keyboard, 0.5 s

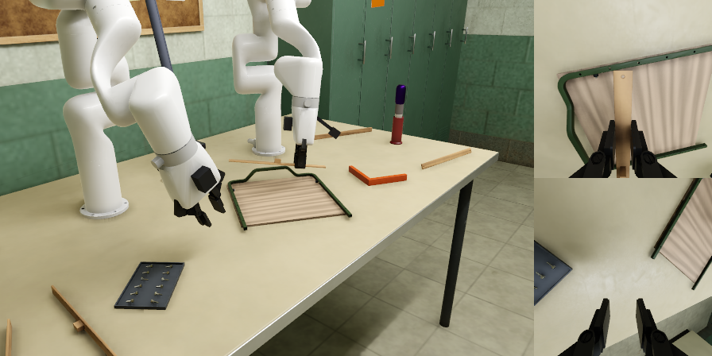R -126 389 811, 28 91 30, 64 -40 65, 34. L 87 415 1193, -9 99 -12, 5 -11 -99, 18. Camera 512, -1 37 93, 100 2 0

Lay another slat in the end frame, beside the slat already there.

R> a66 f20 s87 k6 e1 j6 L> a10 f40 w38 i5 q9 l4 x18
